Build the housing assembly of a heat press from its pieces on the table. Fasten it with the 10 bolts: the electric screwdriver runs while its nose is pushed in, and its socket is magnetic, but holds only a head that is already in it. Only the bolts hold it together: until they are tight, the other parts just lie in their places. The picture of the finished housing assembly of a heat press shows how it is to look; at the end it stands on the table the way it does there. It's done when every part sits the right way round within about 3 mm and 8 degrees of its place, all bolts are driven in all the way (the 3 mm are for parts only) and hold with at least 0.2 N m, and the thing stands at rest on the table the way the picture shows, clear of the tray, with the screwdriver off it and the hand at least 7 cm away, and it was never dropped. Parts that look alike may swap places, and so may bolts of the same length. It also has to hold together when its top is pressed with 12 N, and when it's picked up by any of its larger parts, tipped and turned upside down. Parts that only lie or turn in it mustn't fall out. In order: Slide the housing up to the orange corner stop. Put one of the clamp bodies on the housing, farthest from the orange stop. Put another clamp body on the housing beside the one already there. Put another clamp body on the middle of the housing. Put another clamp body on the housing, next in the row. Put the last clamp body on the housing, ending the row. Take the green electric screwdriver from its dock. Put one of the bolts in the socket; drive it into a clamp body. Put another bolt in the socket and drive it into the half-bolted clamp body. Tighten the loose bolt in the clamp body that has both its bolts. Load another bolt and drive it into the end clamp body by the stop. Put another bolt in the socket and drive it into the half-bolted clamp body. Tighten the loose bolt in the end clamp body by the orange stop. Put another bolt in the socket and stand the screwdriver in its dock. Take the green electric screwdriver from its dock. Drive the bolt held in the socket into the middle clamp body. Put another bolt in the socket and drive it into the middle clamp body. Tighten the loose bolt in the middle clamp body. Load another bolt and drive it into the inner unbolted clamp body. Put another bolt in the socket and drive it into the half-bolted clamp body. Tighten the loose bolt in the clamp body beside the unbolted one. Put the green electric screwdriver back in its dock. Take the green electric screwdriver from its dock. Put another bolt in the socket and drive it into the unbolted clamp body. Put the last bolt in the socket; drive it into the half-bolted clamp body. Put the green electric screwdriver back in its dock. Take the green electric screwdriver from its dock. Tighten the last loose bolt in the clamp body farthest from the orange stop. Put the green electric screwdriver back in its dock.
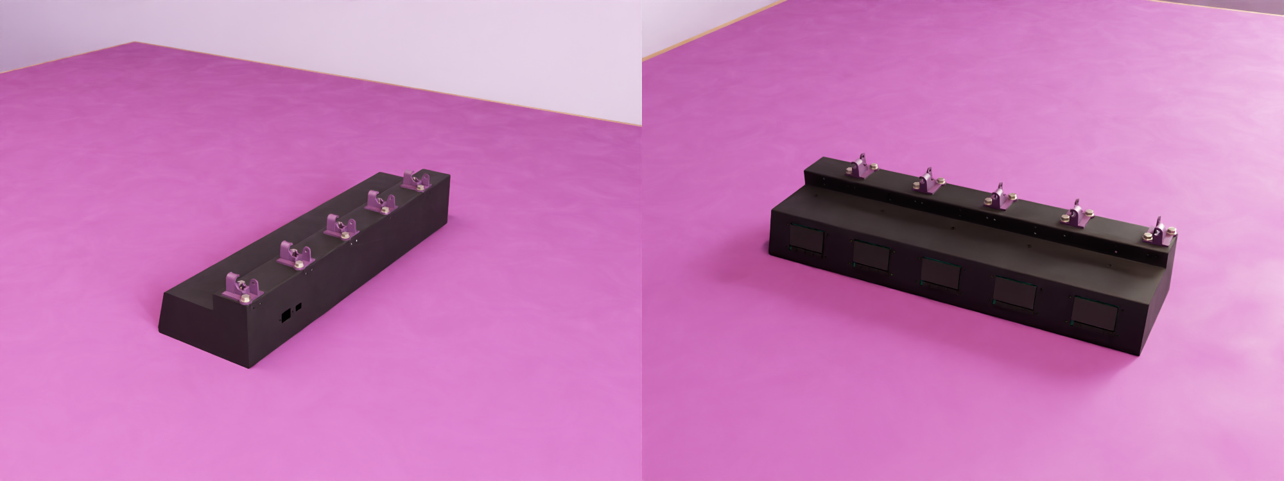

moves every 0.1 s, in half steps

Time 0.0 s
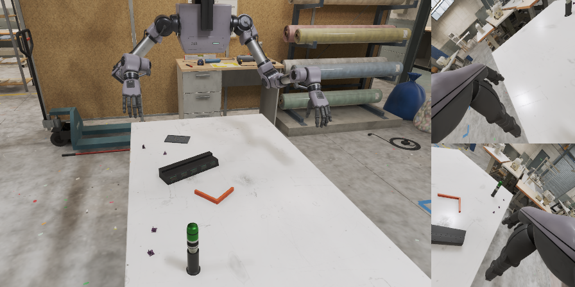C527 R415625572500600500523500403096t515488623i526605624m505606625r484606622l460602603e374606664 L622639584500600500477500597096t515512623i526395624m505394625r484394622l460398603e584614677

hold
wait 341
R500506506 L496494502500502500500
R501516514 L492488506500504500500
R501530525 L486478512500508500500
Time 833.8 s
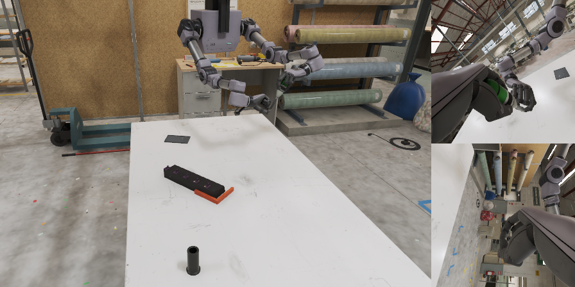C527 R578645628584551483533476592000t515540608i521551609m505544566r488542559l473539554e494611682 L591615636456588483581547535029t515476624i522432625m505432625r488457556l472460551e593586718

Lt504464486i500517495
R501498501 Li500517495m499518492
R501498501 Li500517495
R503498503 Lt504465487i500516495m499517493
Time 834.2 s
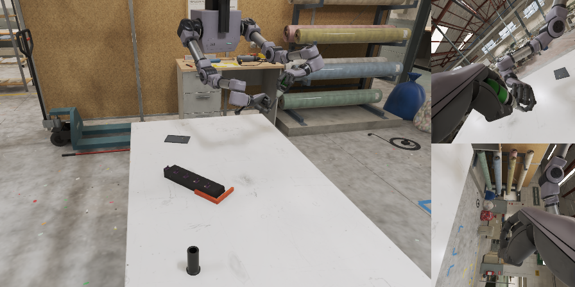C527 R579644629584551483533476592000t515540608i521551609m505544566r488542559l473539554e494612683 L591615636456588483581547535029t515476624i522432625m505433625r488457556l472460551e593586718

R503498503 Lt503466487i500516495m499517493
R501498501 Lt503468488i500515495m499516493
R501498501 Lt503469489i500514496m499515494
R500498503 Li500513496m499515494
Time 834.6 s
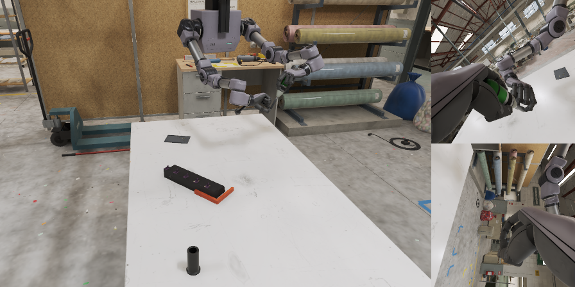C527 R579644629584551483533476592000t515540608i521551609m505544566r488542559l473539554e494612683 L591615636456588483581547535029t514476624i522432625m505432625r488457556l472460551e593586718

R502498504 Lt504470490i500513497m499515494
Li500513497m499515494
R500498500 Li500513496m499515494
Li500513496m499514494
Li500513496m499514494
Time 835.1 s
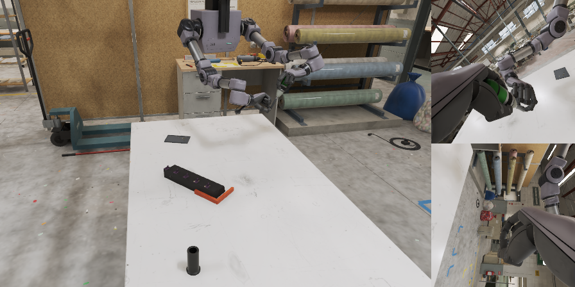C527 R579644630584551483533476592000t516540608i521551609m505544566r488542559l473539554e494613684 L591615636456588483581547535029t515476624i522432625m505432625r488457556l472460551e593586718

R501500499 Lt503470490i500513496m499514494
Li500513496m499514494
Li500513496m499514494
Lt503469489i500514496m499515494
Rt501504498 Lt503468488i500514496
Lt503466488i500515496m499516494
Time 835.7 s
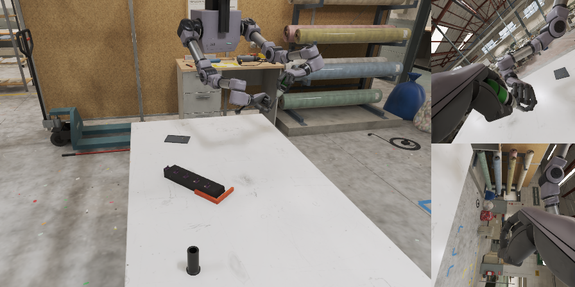C527 R579644630584551483532476592000t516540608i521551609m505544566r488542559l473539554e494613683 L591615636456588483581547535029t515476624i522432625m505432625r488457556l472460551e593586718

L500498500t504464486i500516495m499517492
Li500516495
L499498501t504466488i500516496m499517493
L500500503i500515496
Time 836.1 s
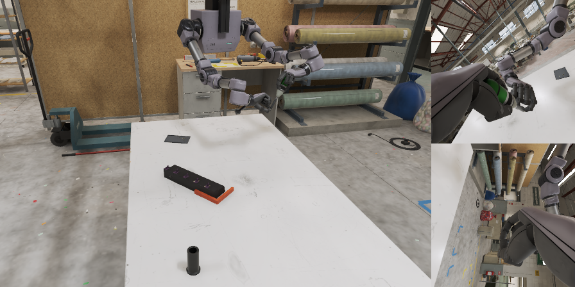C527 R579644630584551483533476592000t515540608i521551609m505544566r488542559l473539554e494613684 L591615636456588483581547535029t514476624i522432625m505432625r488457556l472460551e593587718

Lt504467488i500515496
L499500501501498501500t504468489i500514496m499515494
L499500501501496501500t504470489i500513496m499514494
L499500501501496501500t503471490i500513496m499514494
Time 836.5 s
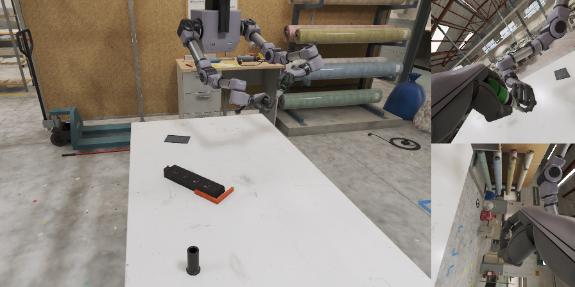C527 R579644630584551483532476592000t515540608i521551609m505544566r488542559l473539554e494613683 L591615636456588483580547536029t514476624i522432625m505432625r488457556l472460551e593589719

Ri500497498 L499498499503496500500i500513496m499514494
L498498496503494500500t504467488i500514496m499516494
L498498496503492503500t505464486i500516495m499517493
L501500499503492503500i500516495m499517493
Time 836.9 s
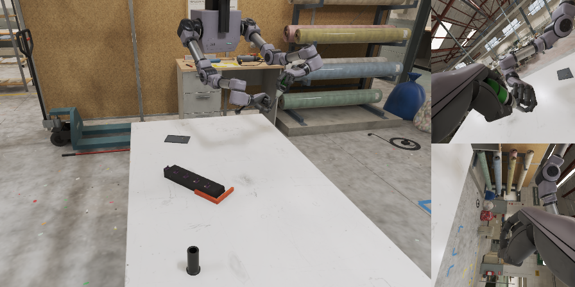C527 R579644630584551483532476592000t515540608i521551609m505544566r488542559l473539554e494613683 L591615636456588483578547541029t514476624i522432625m505432625r488457556l472460551e592591720

L504500498504492501500i500516495m499517493
L501500499506490503500i500516495m499517493
L500500500506486503500t504466487i500515495m499517493
L499502501507482504500t504467488i500515496m499516494
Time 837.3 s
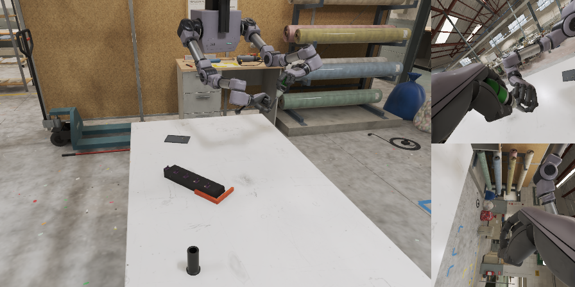C527 R579644630584551483532476592000t515540608i521551609m505544566r488542559l473539554e494613683 L591615636456588483574547548029t514476624i522432625m505432625r488457556l472460551e592595721

L499502501510480504500i500514496m499516494
L499500499512476505500t504468489i500514496m499516494
L500498497512472505500i500514496m499516494
L500500500513470506500t504469489i500514496m499516493
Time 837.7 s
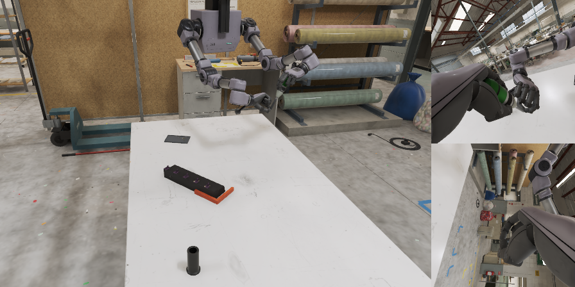C527 R579644630584551483532476592000t515540608i521551609m505544566r488542559l473539554e494613683 L591615636456588482562544565029t514476624i522432625m505432626r488457556l472460551e589602725

L500500500515468508500i500514496m499515493
L499498499516466506500i500514496m499515494
L499498499516466506500t505466487i500515495m499517493
L500498500515468508500t505465487i500516495m499517493
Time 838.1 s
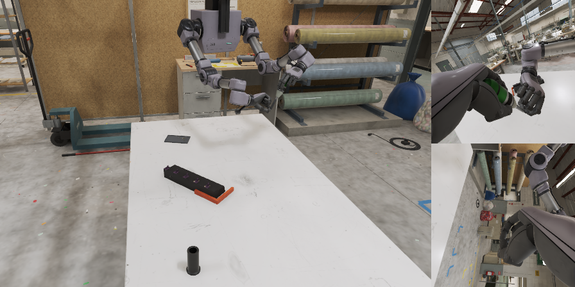C527 R579644630584551483532476592000t516540608i521551609m505544566r488542559l473539554e494613683 L591615636456588482542538582029t514476624i522432625m505432625r488457556l472460551e584609728

L500500500515468508500i500516495
L500498500516468506500i500516496m499517493
L499498501516468506500t505466487i500516496m499517493
L500498500514468505500t505467488i500515496m499517493
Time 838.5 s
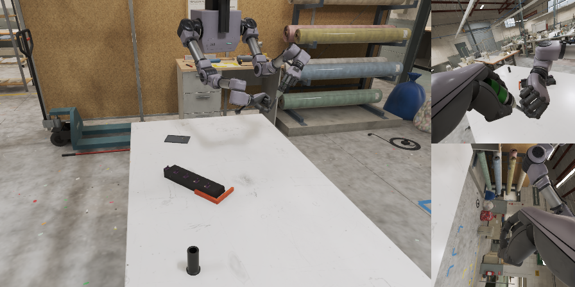C527 R579644630584551483532476592000t515540608i521551609m505544566r488542559l473539554e494613683 L591615636456588481518530594029t514476624i522432626m505432625r488457556l472460551e578613729

L500500500514470505500t505468489i500515496m499516494
L499498499512474505500t504469489i500514496m499515494
L499498499510480504500t504470490i500514496m499515494
L499498499507488501500t504471490i500513496m499514494
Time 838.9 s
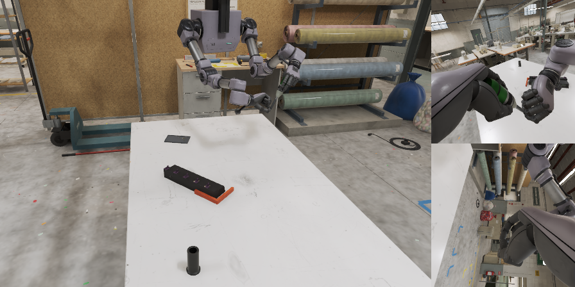C527 R579644630584551483532476592000t515540608i521551609m505544566r488542559l473539554e494613683 L591615636456588480498521598029t515476624i522432626m505432625r488457556l472460551e572614729

L501500499503496500500t504468489i500514496m499515494
Lt504467488i500515495
Lt504466487i500516495m499517493
Li500516495m499517493
